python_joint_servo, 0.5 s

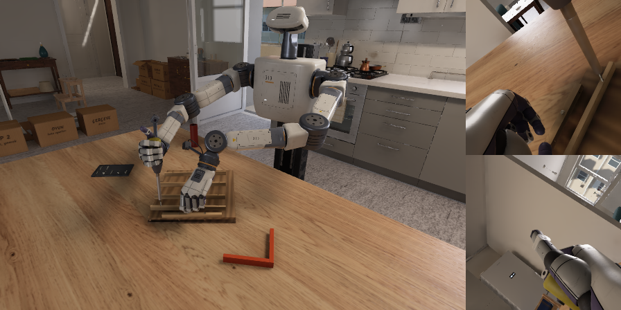R joints 70 19 -80 46 37 38 127, 768 -15 255, 2 97 25, 97 -8 22, 0, tips 68 94 79, 22 53 91, 5 45 86, -11 42 81, -29 47 76. L joints 73 10 -79 58 41 -66 59, 734 40 42, 0 0 -100, -100 -9 0, 3, tips 18 -34 107, 18 -60 108, 6 -44 74, -10 -40 66, -21 -39 59. Torso joints 608. Base. Camera 1230 537 564, -74 -52 -43, -58 81 1
right.servo_j([1.215, 0.330, -1.403, 0.801, 0.644, 0.664, 2.215])
right.gripper.move(0.000)
right.move_thumb(0.068, 0.094, 0.079)
right.move_index(0.022, 0.053, 0.091)
right.move_middle(0.005, 0.045, 0.086)
right.move_ring(-0.011, 0.042, 0.081)
right.move_little(-0.029, 0.047, 0.076)
left.servo_j([1.280, 0.176, -1.380, 1.010, 0.715, -1.156, 1.027])
left.gripper.move(0.003)
left.move_thumb(0.018, -0.034, 0.107)
left.move_index(0.018, -0.060, 0.108)
left.move_middle(0.006, -0.044, 0.074)
left.move_ring(-0.010, -0.040, 0.066)
left.move_little(-0.021, -0.039, 0.059)
torso.move(0.608)
base.move(0.000, 0.000, 0.000)

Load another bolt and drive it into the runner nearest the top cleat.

right.servo_j([1.225, 0.341, -1.400, 0.825, 0.646, 0.643, 2.217])
right.move_thumb(0.065, 0.095, 0.081)
right.move_index(0.022, 0.051, 0.086)
right.move_middle(0.005, 0.045, 0.079)
right.move_ring(-0.011, 0.041, 0.075)
right.move_little(-0.029, 0.047, 0.075)
left.servo_j([1.280, 0.178, -1.380, 1.015, 0.714, -1.158, 1.030])
left.move_index(0.019, -0.060, 0.108)
left.move_middle(0.006, -0.043, 0.074)
left.move_little(-0.021, -0.039, 0.060)
